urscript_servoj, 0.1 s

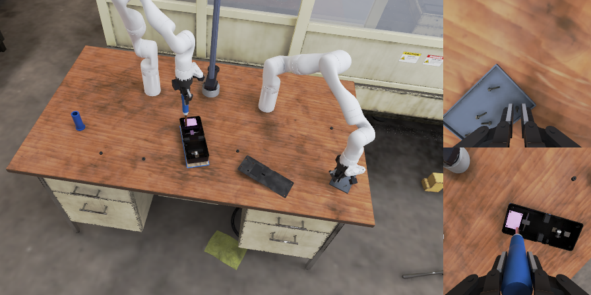R joints -1 23 -59 101 20 68 62, 338 -75 1013, -1 0 -100, 81 58 -1, 30. L joints -37 52 3 75 -3 53 17, 516 691 804, 0 0 -100, 39 -92 0, 11. Camera 1488 197 2151, -62 -4 -79, -14 99 5
servoj([-0.0194, 0.3979, -1.0293, 1.7627, 0.3546, 1.1927, 1.0803]) # right
rq_move(166) # right
servoj([-0.6436, 0.9139, 0.0495, 1.3082, -0.0484, 0.9197, 0.3001]) # left
rq_move(222) # left

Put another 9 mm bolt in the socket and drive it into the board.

servoj([0.0360, 0.3586, -0.9308, 1.7789, 0.3060, 1.1605, 1.1280]) # right
rq_move(196) # right
